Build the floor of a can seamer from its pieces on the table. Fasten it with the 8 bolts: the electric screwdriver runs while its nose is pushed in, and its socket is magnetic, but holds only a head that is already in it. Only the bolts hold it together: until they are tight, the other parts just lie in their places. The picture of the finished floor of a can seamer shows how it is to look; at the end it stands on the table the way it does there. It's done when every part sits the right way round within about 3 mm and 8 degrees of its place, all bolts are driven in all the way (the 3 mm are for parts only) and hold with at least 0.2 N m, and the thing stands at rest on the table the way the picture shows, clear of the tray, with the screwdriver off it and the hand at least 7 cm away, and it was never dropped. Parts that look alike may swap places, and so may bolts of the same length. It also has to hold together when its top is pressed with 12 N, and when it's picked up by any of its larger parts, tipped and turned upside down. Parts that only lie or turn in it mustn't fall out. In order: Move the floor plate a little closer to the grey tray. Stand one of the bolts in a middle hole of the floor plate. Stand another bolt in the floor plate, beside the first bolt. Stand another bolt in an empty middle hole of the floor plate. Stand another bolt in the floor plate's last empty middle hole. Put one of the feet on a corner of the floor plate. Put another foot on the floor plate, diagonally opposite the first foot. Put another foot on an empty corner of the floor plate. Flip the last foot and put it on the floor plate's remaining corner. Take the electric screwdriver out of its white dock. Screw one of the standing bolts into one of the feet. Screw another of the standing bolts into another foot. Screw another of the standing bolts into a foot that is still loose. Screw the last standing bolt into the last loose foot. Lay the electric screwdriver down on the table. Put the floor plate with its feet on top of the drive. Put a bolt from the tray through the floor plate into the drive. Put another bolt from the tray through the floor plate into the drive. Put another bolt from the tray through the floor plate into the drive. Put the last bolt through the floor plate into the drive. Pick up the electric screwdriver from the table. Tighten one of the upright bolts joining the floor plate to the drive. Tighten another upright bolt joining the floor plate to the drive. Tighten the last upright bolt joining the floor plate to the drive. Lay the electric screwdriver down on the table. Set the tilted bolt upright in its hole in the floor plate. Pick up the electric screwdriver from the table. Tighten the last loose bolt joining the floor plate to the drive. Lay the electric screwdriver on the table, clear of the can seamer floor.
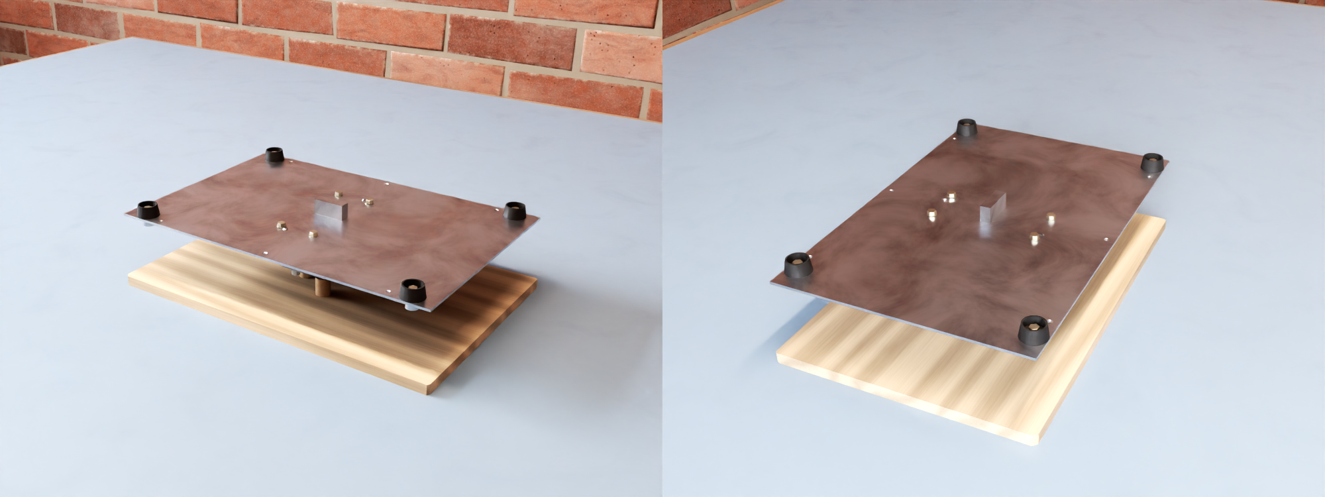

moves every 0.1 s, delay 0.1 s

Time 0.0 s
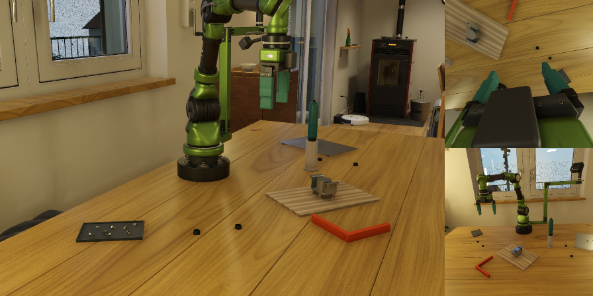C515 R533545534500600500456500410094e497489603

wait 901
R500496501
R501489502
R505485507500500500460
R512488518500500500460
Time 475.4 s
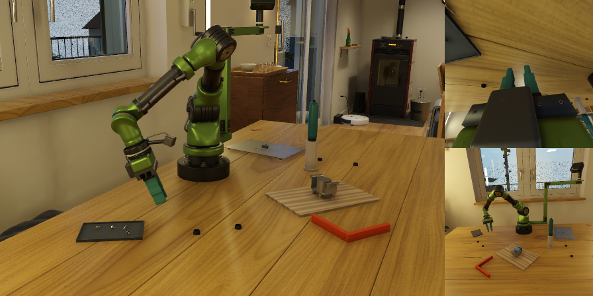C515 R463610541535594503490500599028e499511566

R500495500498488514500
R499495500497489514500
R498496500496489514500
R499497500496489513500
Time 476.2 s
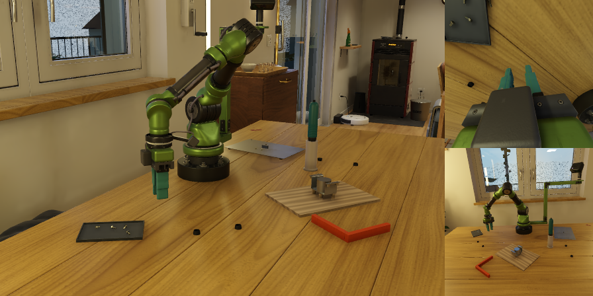C515 R462607542498600499459500591028e516507579

R499506500499497503500
R500507501
R500504501
hold
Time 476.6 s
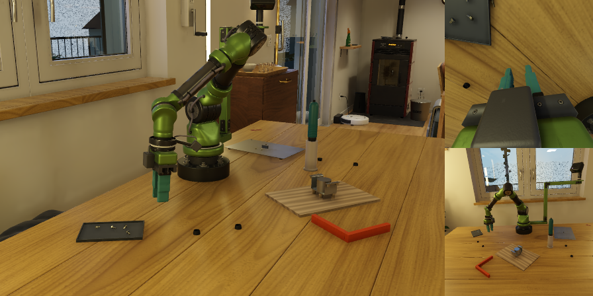C515 R462609542494600497456500590028e519508579

hold
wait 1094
R500499500500499500505
R498493499500498500500
R495487497500496500500
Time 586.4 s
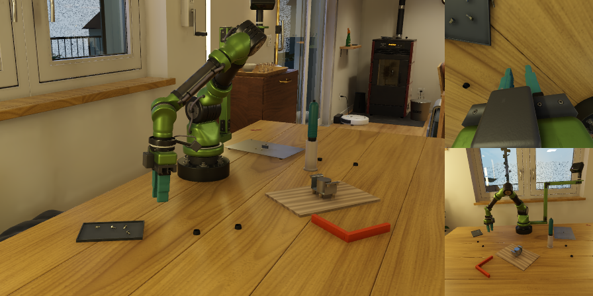C515 R462609542494600497455500589028e519508579

R494486496500493499500
R494487495500489499500
R493487494501485500497
R492487494501484500500
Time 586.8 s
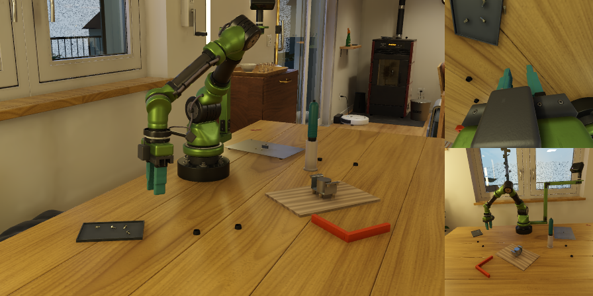C515 R459603540495600496443500582033e516504581

R490488493501483499500
R488488492501482499507
R487489491501482499500
R486491491500483499500
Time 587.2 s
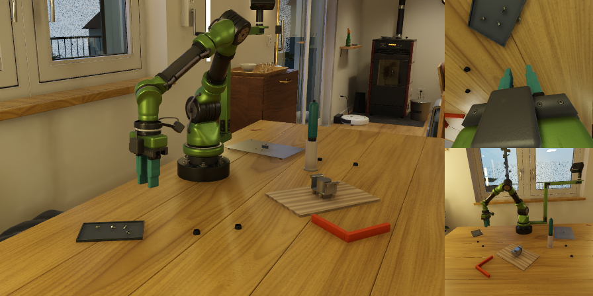C515 R454597537497600497423500564030e509501582

R486495491500483499500
R485499490501482500500
R485502490501482500500
R486505491501483500500
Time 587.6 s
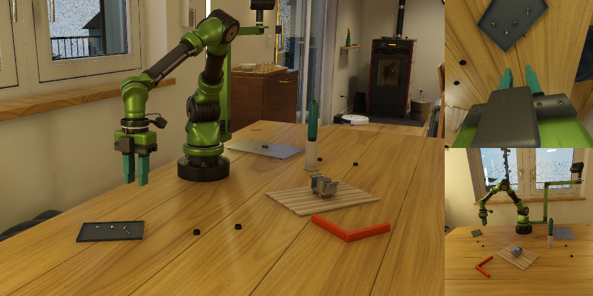C515 R448595532499600497409500541030e501500579

R487508492501483500500
R488510492501483500500
R488512493501483500500
R489513494501483500500
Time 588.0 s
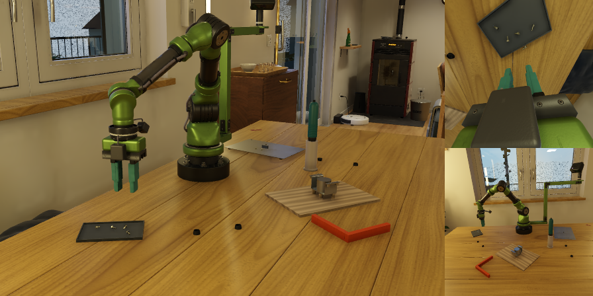C515 R442599529500600499401500516030e495503574

R491512495500485500500
R493511496500487500500e494508491
R494511496500489500500e499511489
R494512496500492500500
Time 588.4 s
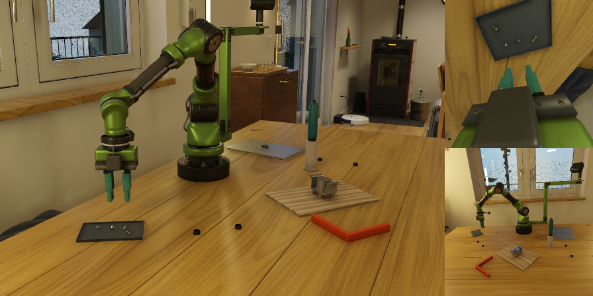C515 R439605526500600500400500493030e490506570

R495512497500496500500e499510490
R497511499
R499506499
R499502500500500501500
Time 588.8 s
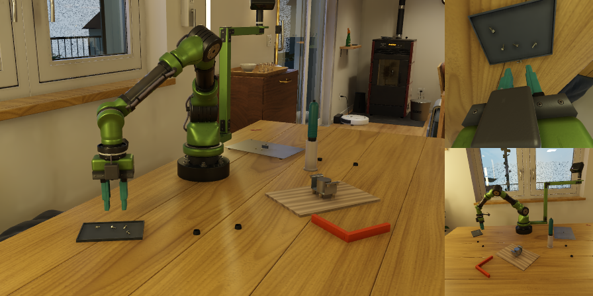C515 R437609525500600500401500488030e490511565

R500500500
hold
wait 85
R500500500500500500490
R500504500
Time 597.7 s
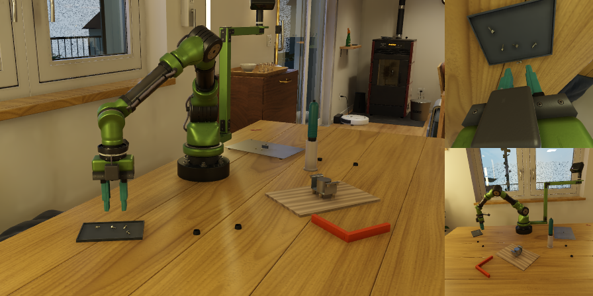C515 R437609525500600500401500488030e490511565

R499508500
R499510501
R499510500
R499510500500500499500
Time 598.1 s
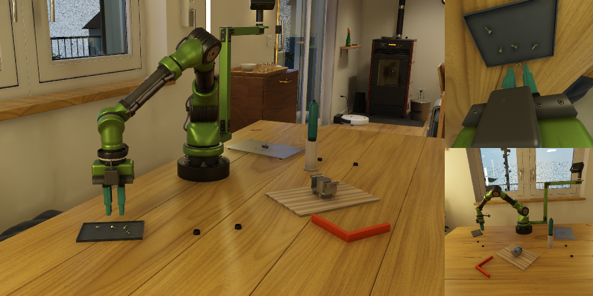C515 R436613526500600500401500488020e489512564

R499508500
R499506500
R500505500
R500504500
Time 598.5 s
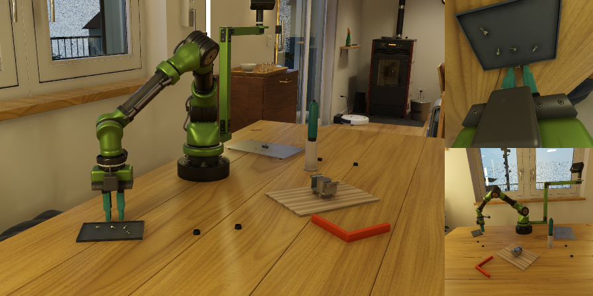C515 R436616525501600500401501488020e488514562

hold
R500501500
R500501500
hold
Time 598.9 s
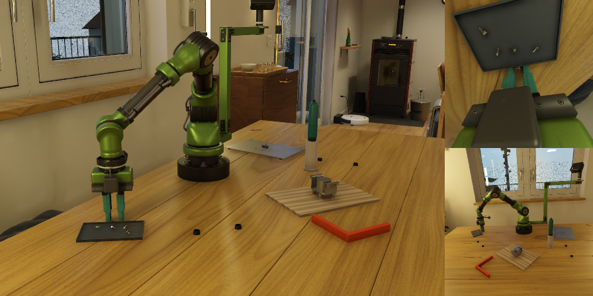C515 R436617525500600500401500488020e488515562

hold
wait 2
Re484490509
hold
hold
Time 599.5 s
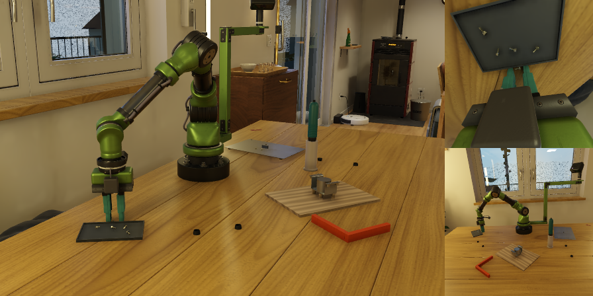C515 R436618526501600500401501488020e485513563

hold
hold
R500500500500500500497
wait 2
R500500500500500500497
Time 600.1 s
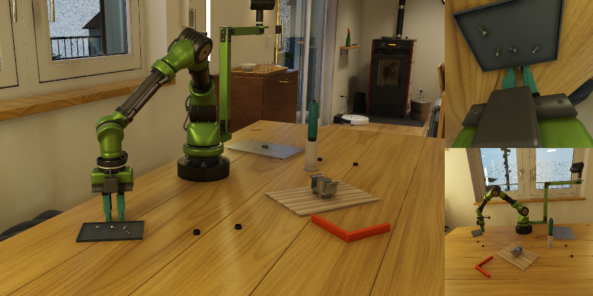C515 R436617526500600500401500488017e484512564

hold
R500500500500500500497
hold
R500500500500500500497
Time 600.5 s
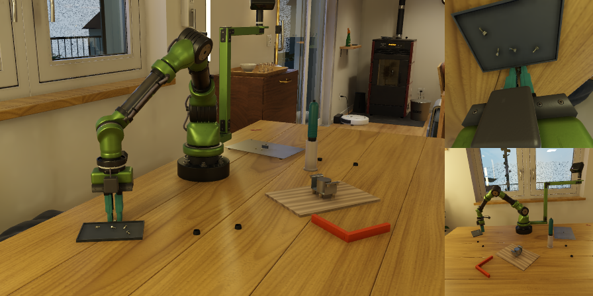C515 R436617526500600500401500488011e484512564

hold
R500500500500500500497
hold
hold
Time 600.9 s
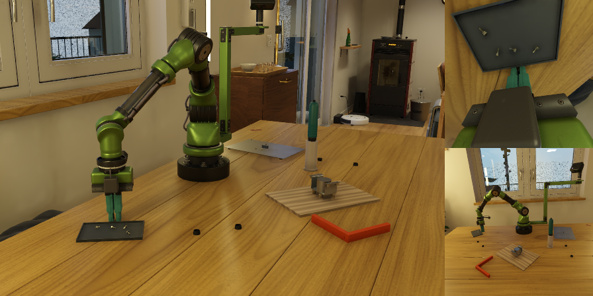C515 R436617526500600500401500488006e484512564

R500500500500500500508
hold
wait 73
R501499500
R503493502e507497502
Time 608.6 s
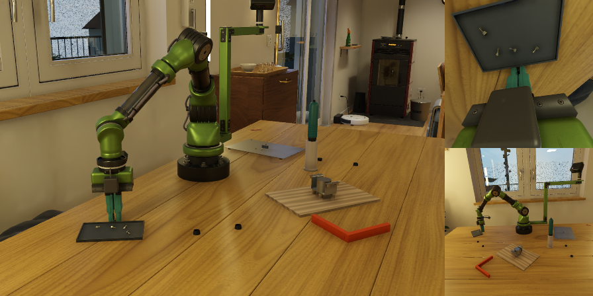C515 R436617526500600500401500488006e484512564

R505486504500498500500e513495505
R511481508500494500500e518491509
R517479512500490500500
R522480516501486500500
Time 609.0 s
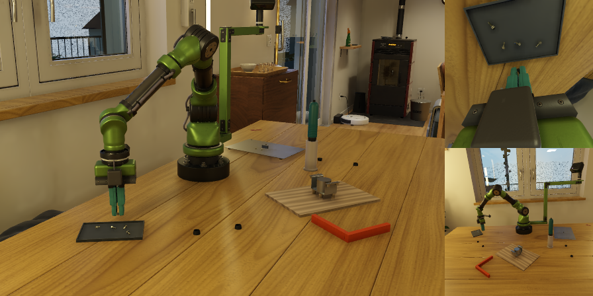C515 R439612528500600500401500484006e489509567

R526483519501484500500
R529492522500483500500
R529502523500484500500
R525510520501485499500
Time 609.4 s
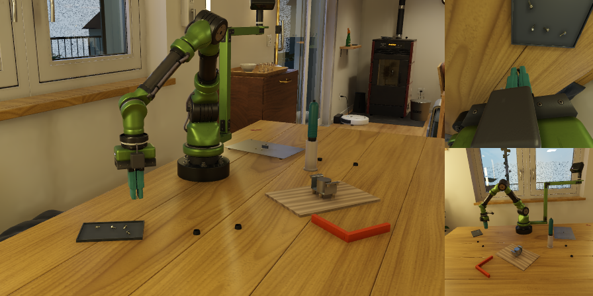C515 R450605536500600500408500461006e494500579

R520514517501487499500
R515516513500490500500
R512515510500492500500
R509513508500495500500
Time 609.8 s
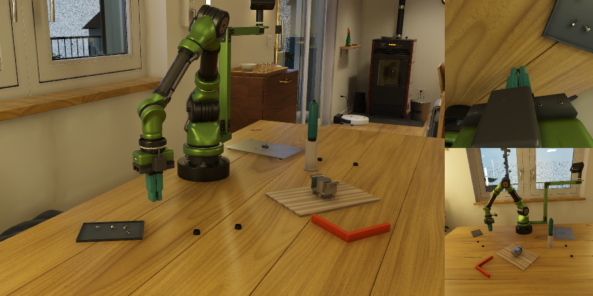C515 R459611544500600500417500444006e495497583

R505510505500498500500
R502505503
hold
R500500500
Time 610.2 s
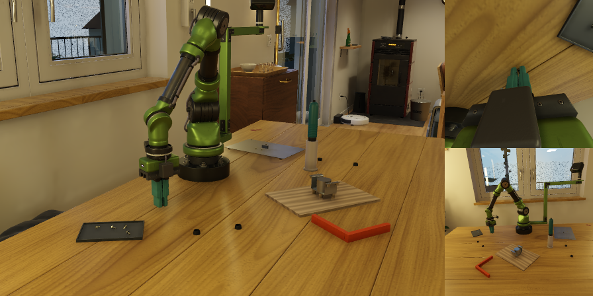C515 R462615546500600500420501440006e495497582

hold
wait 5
R501501499
R501503498
R500504498
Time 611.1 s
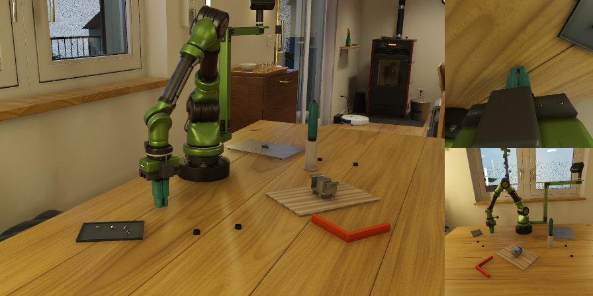C515 R462615546501600500420501440006e495497582

R500504499
R500503500
R500502500
R500502500
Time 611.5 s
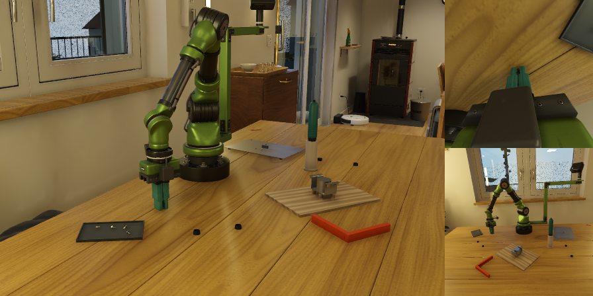C515 R462617546500600500420501440006e495498581

hold
R500500500500500500520
R500500500
hold
hold
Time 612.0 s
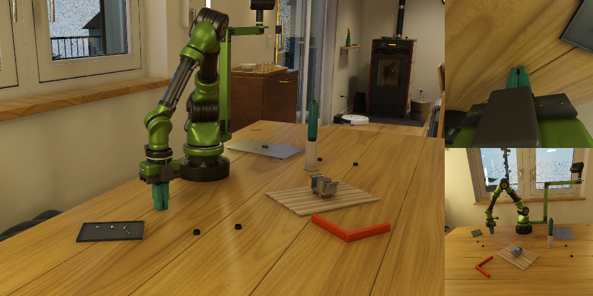C515 R462617546500600500420501440006e494499580

hold
hold
hold
hold
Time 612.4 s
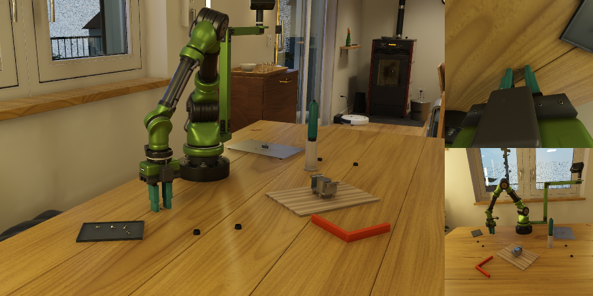C515 R462617545500600500420501440026e494499580

hold
hold
hold
Re484495506
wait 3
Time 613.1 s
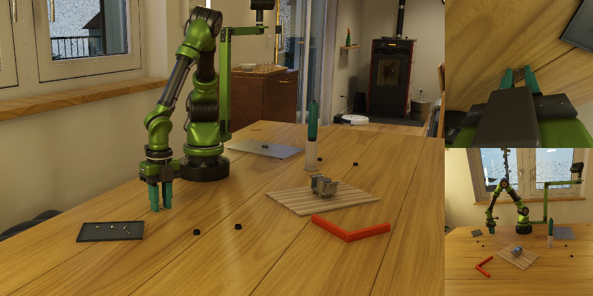C515 R462617546500600500420501440026e490497582

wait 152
R500500500500500500505
R500497500
R501491500500502500500
R501490500500506500500
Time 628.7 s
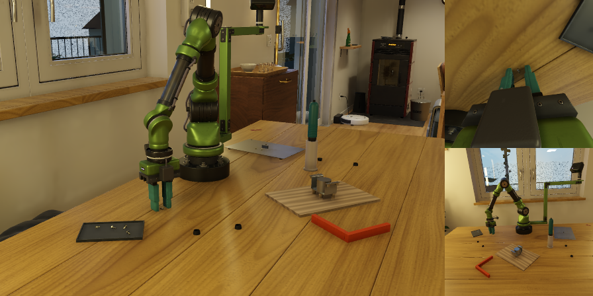C515 R462616546501600500420501440026e490497582

R500494500500509500505
R500497500500513500497
R500498500500517500500
R500498500500518500500
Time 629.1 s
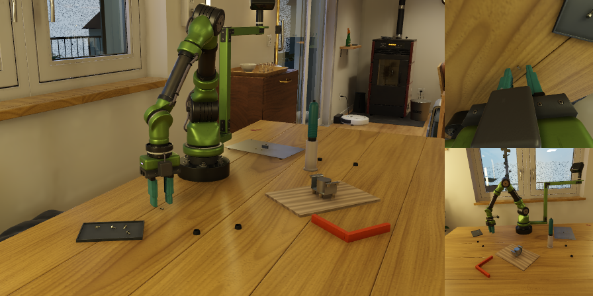C515 R462614546501600500411501455031e492496584

R501498500500518500507
R500498500499518500500
R500498500499518500500
R500498499500518500500
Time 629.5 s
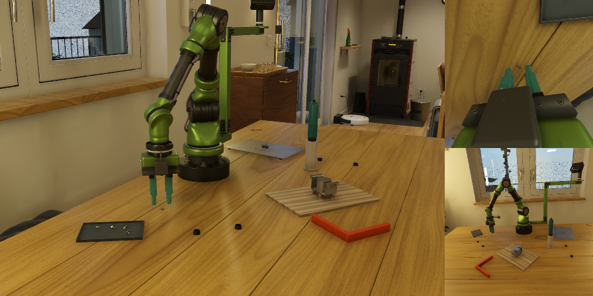C515 R462613545500600499402500481028e494496585

R500498499500518500500
R500498500499518500500
R500498500499519500500
R500498500500519500500
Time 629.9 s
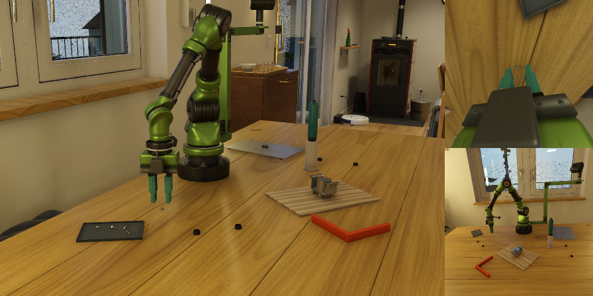C515 R462612545500600498400500509028e496496585

R500498500500518500500
R500498500499518500500
R500498500499518500500
R500498499500518500500
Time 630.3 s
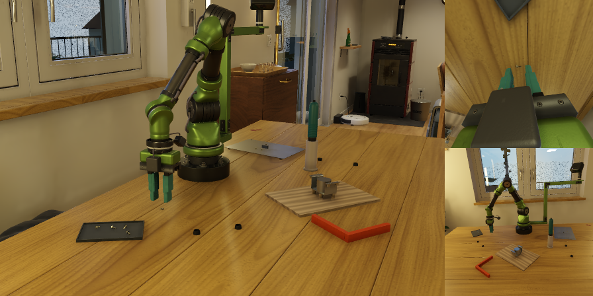C515 R462611545500600497407501537028e499497585

R500498499500518500500e511504498
R501498500500518500500
R501498500500518501500
R500498500500518501500
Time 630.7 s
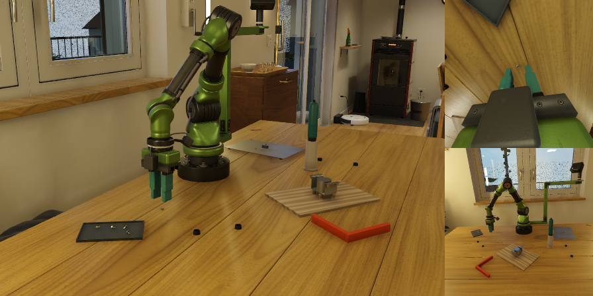C515 R462610545499600498421500562028e503498584

R500498500499518500500
R500498499499518500500
R500498499500518500500
R500498499500518500500
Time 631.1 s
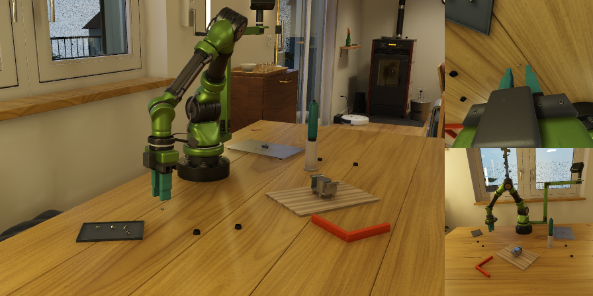C515 R462609545497600497442501581028e507499584

R501498499500518501500
R501498499500518501500
R500498499500518500500
R500498499500518500500
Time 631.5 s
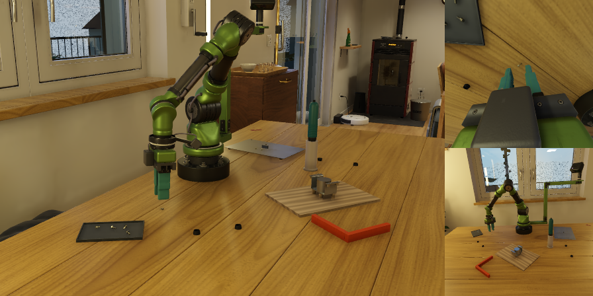C515 R463608544496600498467500594028e512501583

R500498499500518501500
R500498499500518501500
R500498499500518500500
R500499499500518500500
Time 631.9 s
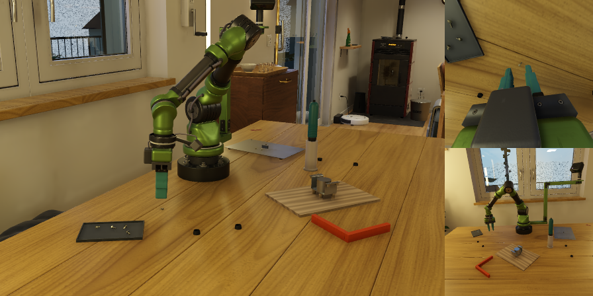C515 R463607544495600500494500600028e516504582

R501500500500518501500e513511495
R500500500500518501500
R500500499500518500500
R501499498500518500500
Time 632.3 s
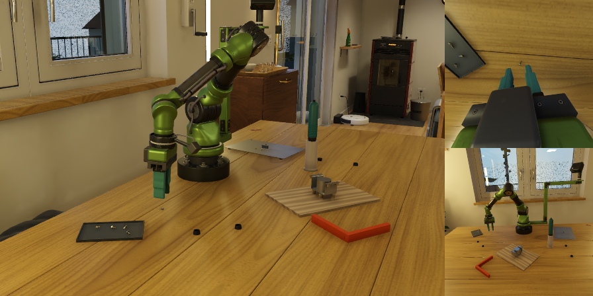C515 R463607544494600501522500597028e521508580

R501500499500518501500
R500500499500518501500
R500501499500518500500
R501501499500517500500
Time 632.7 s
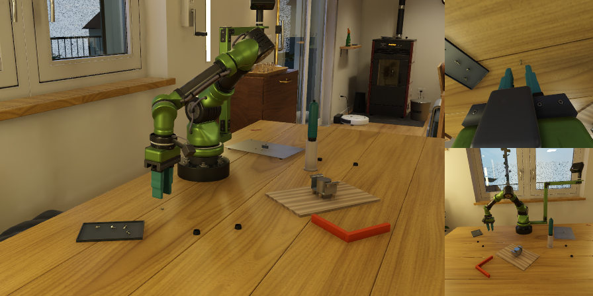C515 R463607543494600503548500588028e525513578

R500500499500515500500
R500501499500513500500
R500501499500510500500
R501503499500507500500
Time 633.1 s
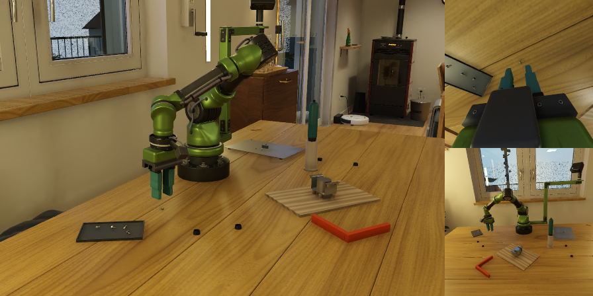C515 R463607543495600504567500575028e527516576

R501506499500504500500
R501506500500502500500
hold
R500501500
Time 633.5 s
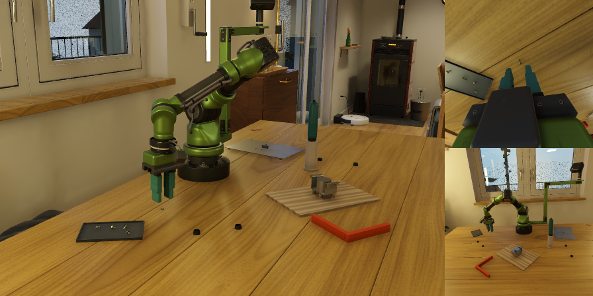C515 R464609542495600504571500571028e528519574

hold
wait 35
R500501500500500500482
R501504500
R502508500
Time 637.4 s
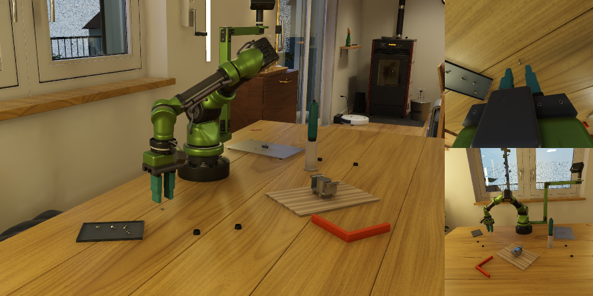C515 R464610542495600504571500571028e528519574

R503510499501500500500
R503510499
R502509500
R502507500
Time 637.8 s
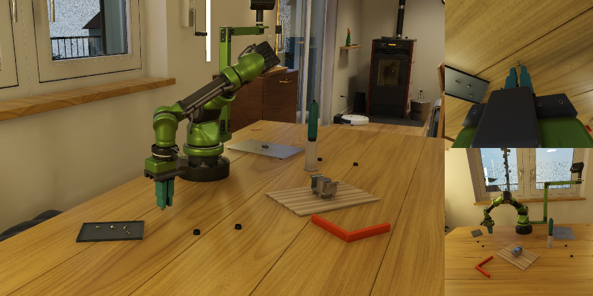C515 R465614542495600505571500571010e528521572

R502506500
R501505500
R500503500
R500502500
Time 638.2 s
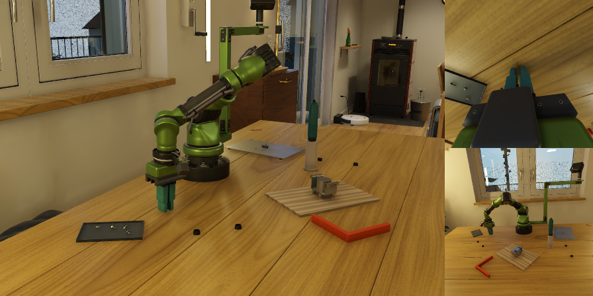C515 R465616542495600505571500571010e528523572

hold
R500501500500500501490
hold
R500500500500500500500
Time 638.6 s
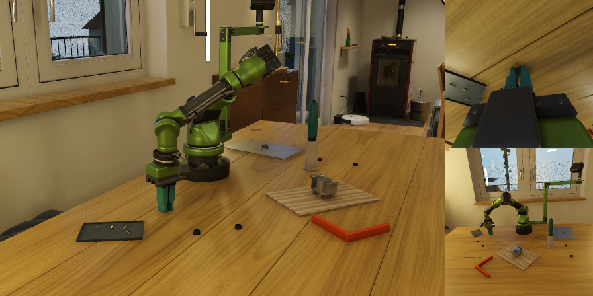C515 R465617542495600505571500571010e529523571

hold
hold
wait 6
Re486483503
hold
